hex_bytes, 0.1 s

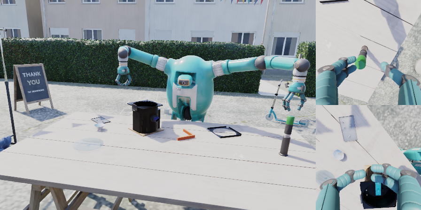R -246 293 1611, 1 100 1, 77 -1 64, 10, tips 0 -14 129, 12 13 131, -12 13 130. L 766 311 1180, 0 100 0, 98 0 18, 56, tips 0 37 146, 12 -36 146, -12 -35 146. Base. Camera 587, 1 26 97, 100 -3 0

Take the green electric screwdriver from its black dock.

800800800800800800EC68008008008008008008008008008008008008008008008E580080080080080080080080080083D8077E2
